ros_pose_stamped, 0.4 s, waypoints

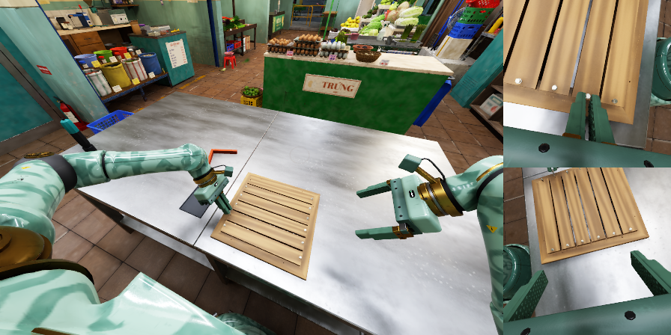R 461 -136 192, 1 59 -81, 100 -3 -1, 110. L 404 226 53, -11 -51 -85, -99 -1 13, 6. Base. Head 23 46. Camera 162 32 561, 64 27 -72, 39 -92 0
right_pose: {position: {x: 0.4606, y: -0.1364, z: 0.1922}, orientation: {x: -0.683, y: -0.662, z: -0.219, w: 0.217}}
right_gripper: {position: 0.1097}
left_pose: {position: {x: 0.4039, y: 0.2264, z: 0.0525}, orientation: {x: 0.695, y: -0.667, z: 0.142, w: 0.230}}
left_gripper: {position: 0.0062}
base: {forward: 0.0000, left: 0.0000, turn_left: 0.000}
head: {pan: 0.404, tilt: 0.796}

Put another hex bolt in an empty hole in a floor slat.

right_pose: {position: {x: 0.4606, y: -0.1365, z: 0.1922}, orientation: {x: -0.683, y: -0.662, z: -0.219, w: 0.217}}
left_pose: {position: {x: 0.4021, y: 0.2243, z: 0.0509}, orientation: {x: 0.690, y: -0.673, z: 0.161, w: 0.211}}
left_gripper: {position: 0.0002}
base: {forward: 0.0000, left: -0.0001, turn_left: 0.000}
head: {pan: 0.406, tilt: 0.795}
